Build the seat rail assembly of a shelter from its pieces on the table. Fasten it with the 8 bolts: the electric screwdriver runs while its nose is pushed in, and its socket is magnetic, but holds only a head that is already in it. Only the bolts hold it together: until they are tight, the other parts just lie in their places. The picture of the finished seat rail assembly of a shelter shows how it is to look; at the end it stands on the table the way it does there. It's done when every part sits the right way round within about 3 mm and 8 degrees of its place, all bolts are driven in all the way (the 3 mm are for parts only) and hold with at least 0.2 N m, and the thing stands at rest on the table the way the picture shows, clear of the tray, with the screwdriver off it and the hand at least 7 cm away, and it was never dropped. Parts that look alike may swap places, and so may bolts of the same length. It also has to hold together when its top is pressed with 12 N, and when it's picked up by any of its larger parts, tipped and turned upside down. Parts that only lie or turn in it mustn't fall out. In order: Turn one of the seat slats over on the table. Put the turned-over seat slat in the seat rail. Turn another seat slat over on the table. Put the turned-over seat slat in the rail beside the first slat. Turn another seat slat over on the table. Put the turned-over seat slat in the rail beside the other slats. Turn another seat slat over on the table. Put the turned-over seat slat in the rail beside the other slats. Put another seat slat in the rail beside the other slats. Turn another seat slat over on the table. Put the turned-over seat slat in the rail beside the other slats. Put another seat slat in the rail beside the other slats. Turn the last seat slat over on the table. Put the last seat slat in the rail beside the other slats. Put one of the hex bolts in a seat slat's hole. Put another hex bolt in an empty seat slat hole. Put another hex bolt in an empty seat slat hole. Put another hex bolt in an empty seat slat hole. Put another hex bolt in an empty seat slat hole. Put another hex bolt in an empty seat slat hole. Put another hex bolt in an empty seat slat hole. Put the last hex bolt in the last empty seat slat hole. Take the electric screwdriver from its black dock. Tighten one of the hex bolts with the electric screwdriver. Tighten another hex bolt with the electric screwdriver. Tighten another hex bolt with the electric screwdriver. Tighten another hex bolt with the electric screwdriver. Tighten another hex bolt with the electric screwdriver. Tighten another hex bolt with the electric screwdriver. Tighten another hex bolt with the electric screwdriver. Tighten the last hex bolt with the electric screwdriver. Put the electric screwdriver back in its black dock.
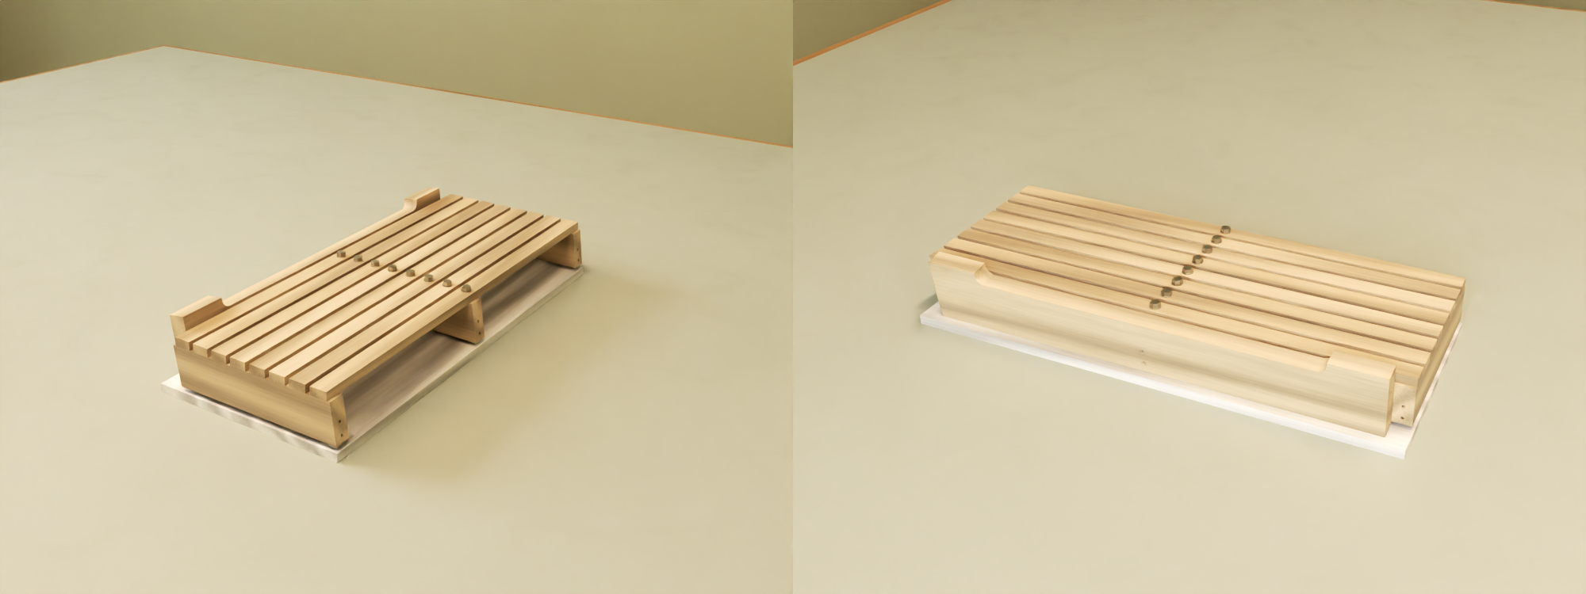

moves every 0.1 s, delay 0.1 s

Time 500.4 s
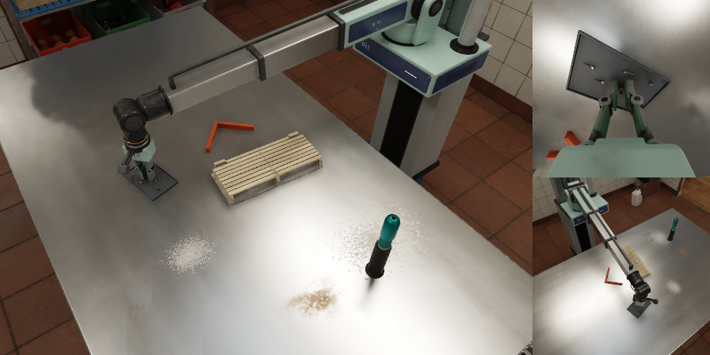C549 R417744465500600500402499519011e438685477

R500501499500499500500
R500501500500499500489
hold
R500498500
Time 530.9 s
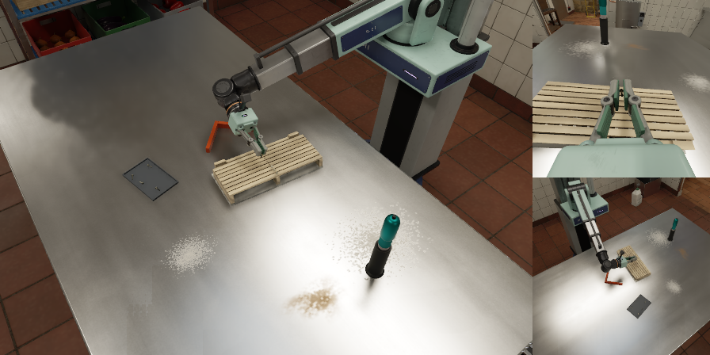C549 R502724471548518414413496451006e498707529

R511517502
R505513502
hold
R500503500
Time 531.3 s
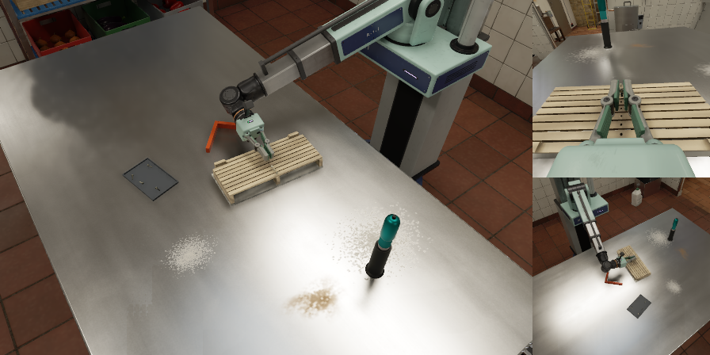C549 R506729471548516414412501452006e500711530

hold
hold
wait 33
R500502501501500498500
R500504501501500497500
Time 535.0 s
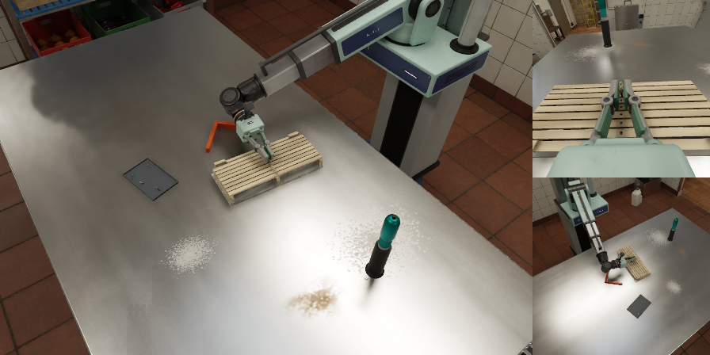C549 R506730471548516414413501451006e500712530

R500506501502500497500
R500506501502500497500
R501506501
R501505500501500498500
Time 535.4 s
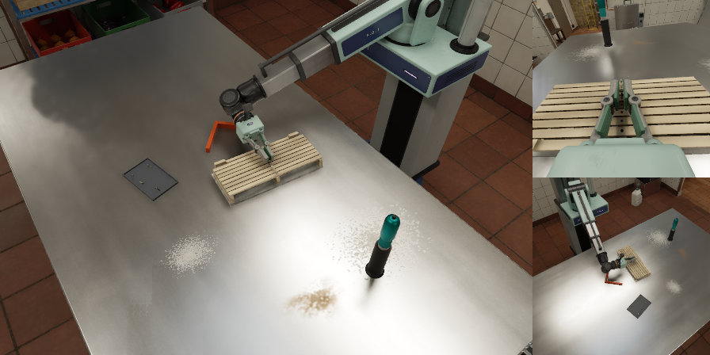C549 R506732472549516414413505452006e500714530

R501504500
hold
R500502500
hold
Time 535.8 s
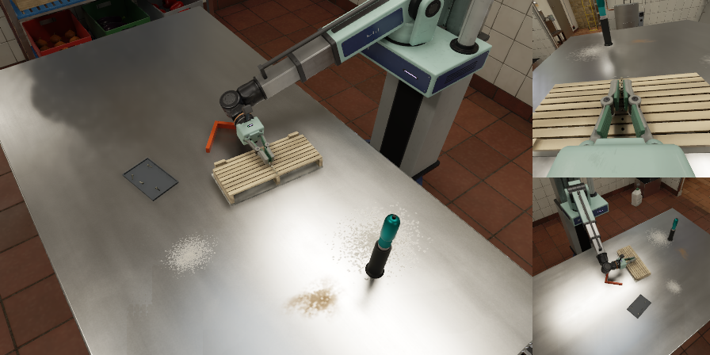C549 R506733472549516414413506452006e500715530

hold
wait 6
R500501500
R500502500
R500503500
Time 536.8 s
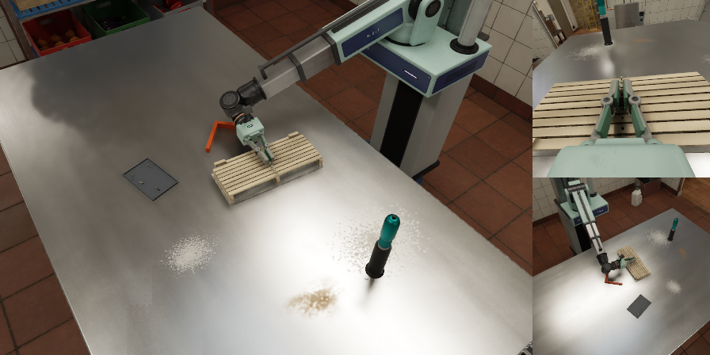C549 R506733472549516414413506452006e500715530

R500503500
R500503500
R500502499500500500515
R500502499500500500507
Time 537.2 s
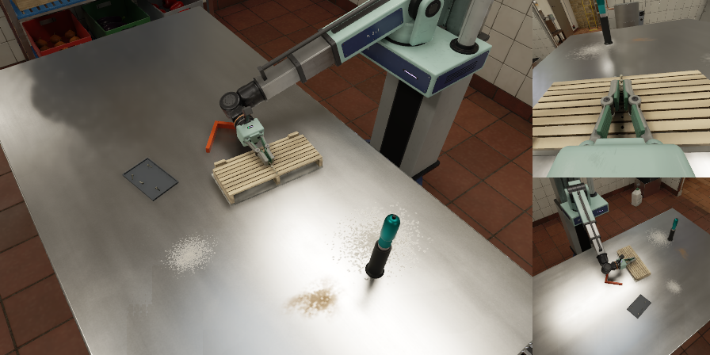C549 R506734472549516414413506452006e500716530

hold
hold
hold
hold
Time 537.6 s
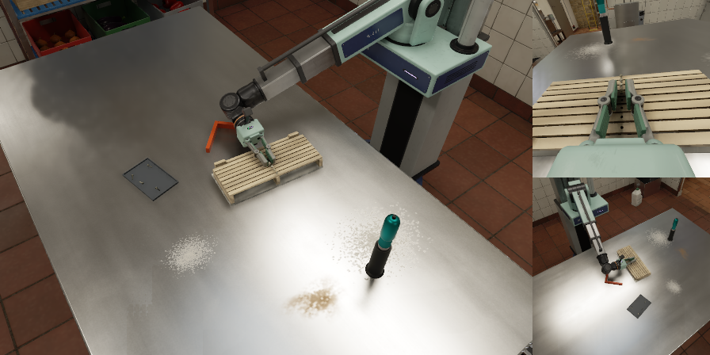C549 R506735471549516414413506452013e500716530

R500499500
R499494500
R499490500
R499489500
R500491500
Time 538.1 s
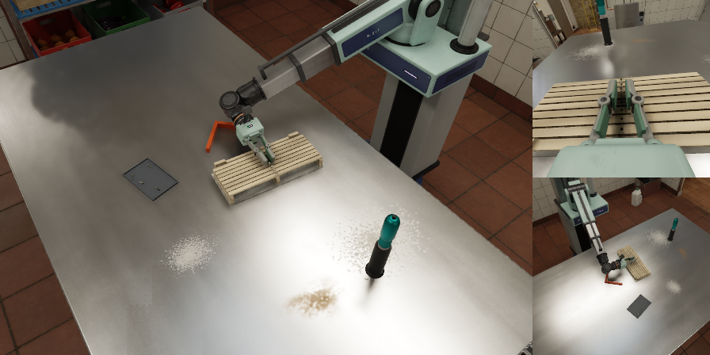C549 R506732471549516414413506452013e500714530

R500494500
hold
hold
hold
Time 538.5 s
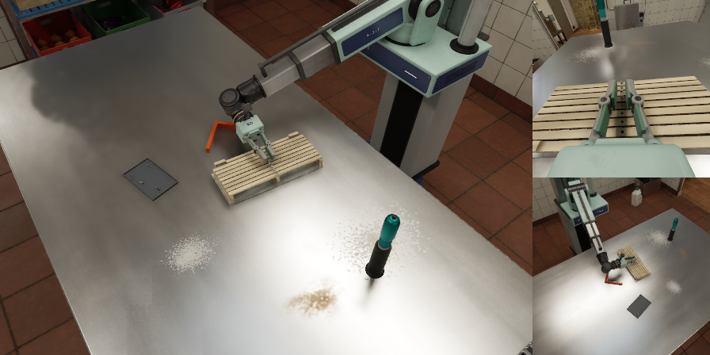C549 R506731471549516414413506452013e500713530

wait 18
R500497500
R499489500
R495479498
R484467496
R475464494499499505500
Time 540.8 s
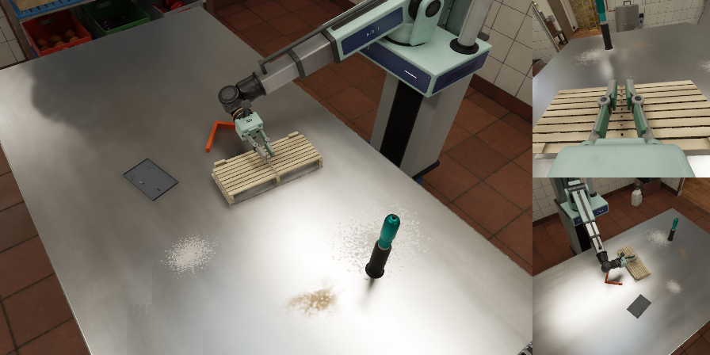C549 R504725471549516414413506452013e498707529

R474473495497496519500
R478486496495492534500
R482495497493488543500
R480500497493485546500
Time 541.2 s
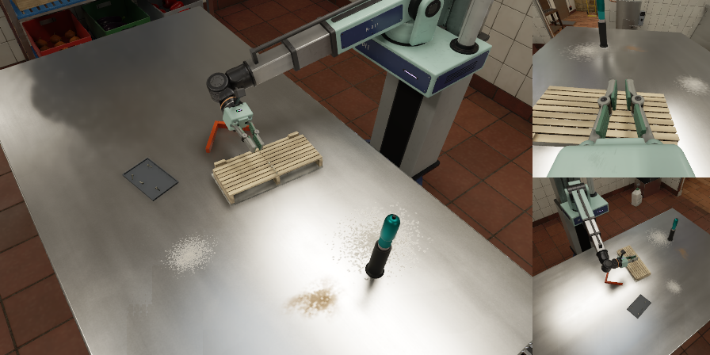C549 R497718469549525416417483447013e492699527

R475503496493482546500
R469505495494480545500
R465506494494478544500
R464506492494476543500
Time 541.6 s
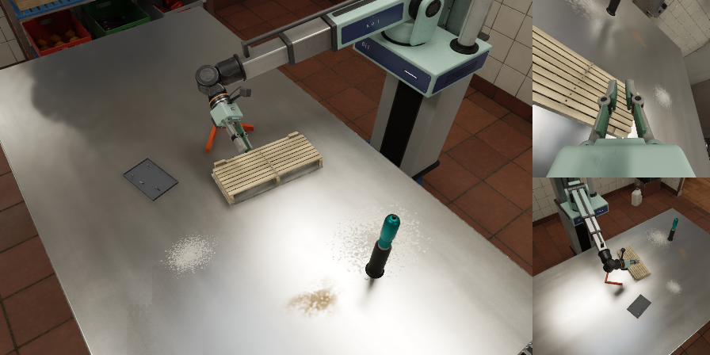C549 R486719468546547425457438434013e483688521

R464507493495474542500
R463507493496473542500
R463507494496471540500
R462506493497469539500
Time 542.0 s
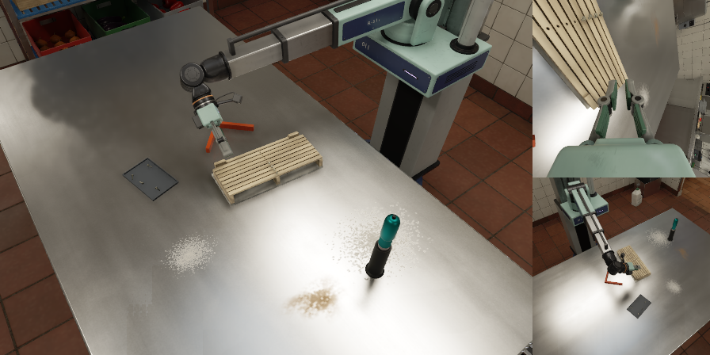C549 R474721465541565436513427433013e473681513

R463505493498467537500
R464505492499465536500
R464505492500464534500
R463506492501462533500
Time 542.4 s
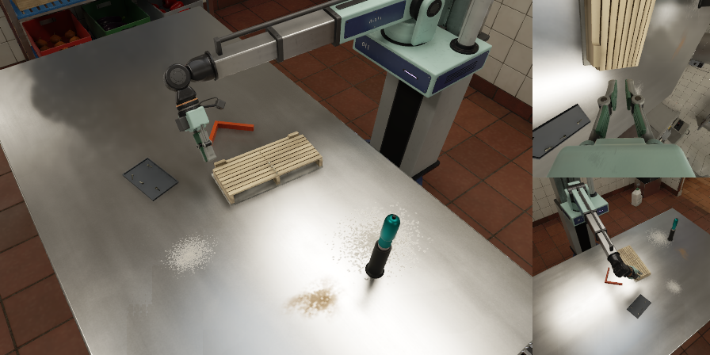C549 R461723462533580450566442451013e465676503

R461507493502461531500
R461506493503460529500
R461506493504458527500
R461505493505457525500
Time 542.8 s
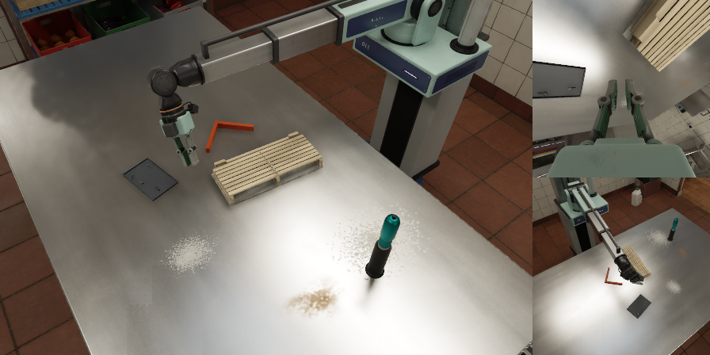C549 R449725460523591466595472489013e457672492

R461505494506456523500
R461505494507456521500
R462505493509455520500
R465504494510455518500
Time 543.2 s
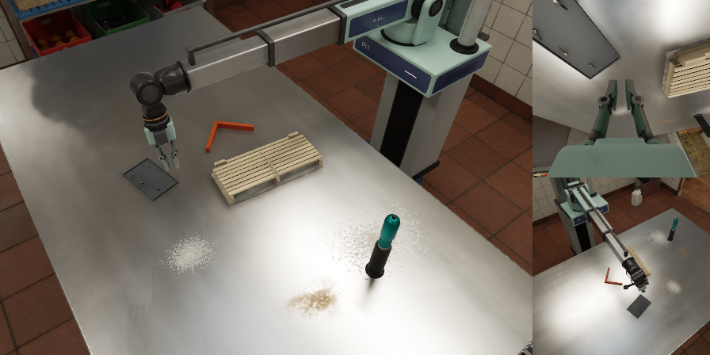C549 R436726458512598482592496538013e450670481

R472504495512455516500
R478506497511459513503
R481514496508471508503
R482520496505484504503
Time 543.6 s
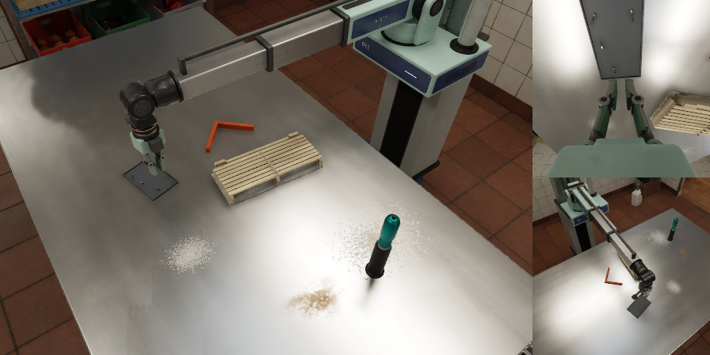C549 R427729456501600498565501576016e447671471

R487522497502494502496
R493518498501498501500
R498511500
R500505500
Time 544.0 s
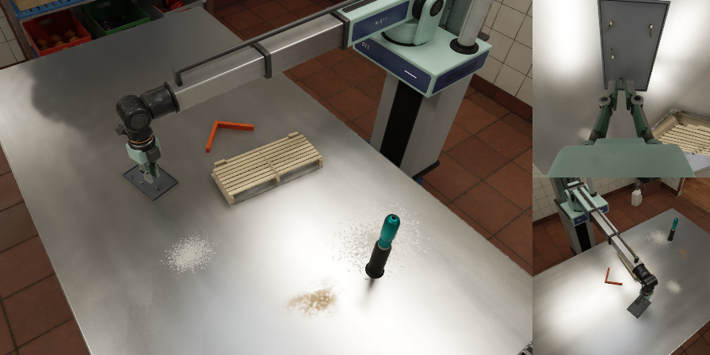C549 R424735456499600500560500580012e444677469

hold
hold
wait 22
R500504500
R500508499
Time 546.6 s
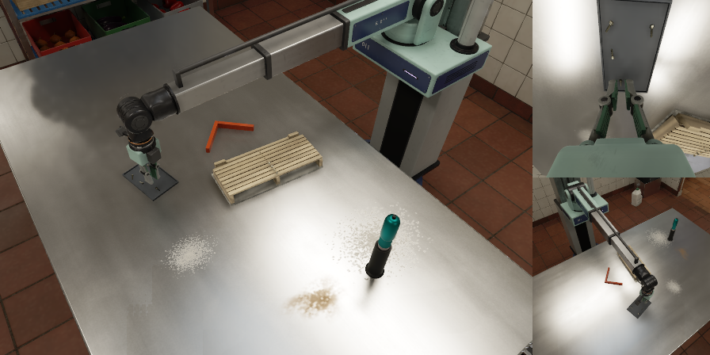C549 R424736456499600500560501580012e445677469

R500513499
R500514499500501500500
R500513500
R500512500
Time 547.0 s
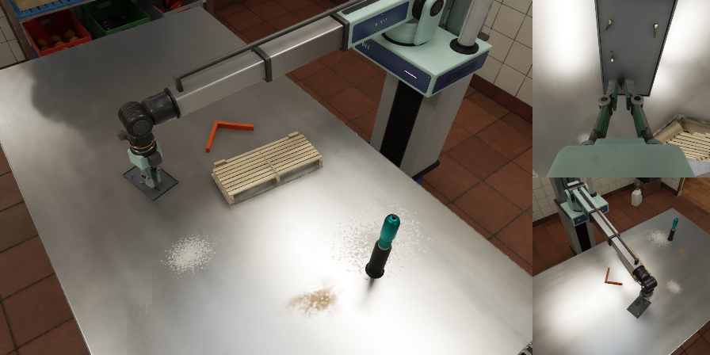C549 R424740455499600500561501579012e444681469

R500510500
R500509500
R500507500
R500506500
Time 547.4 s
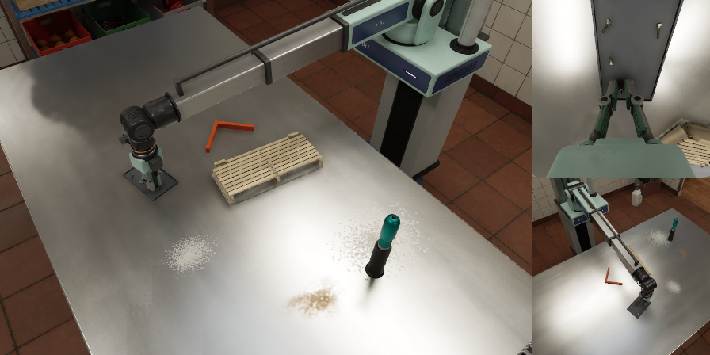C549 R424743455499600500561501579012e444684469

hold
hold
R499501500500500500494
R499501500500500500494
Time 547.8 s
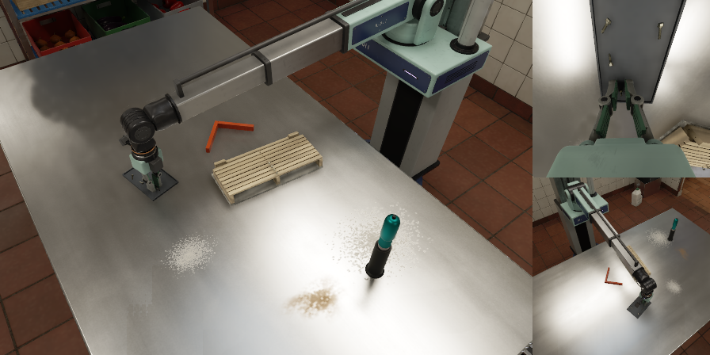C549 R424744455499600500561501579011e444685469

R499501500500500500489
hold
R500501500
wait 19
R500497500
R501489501
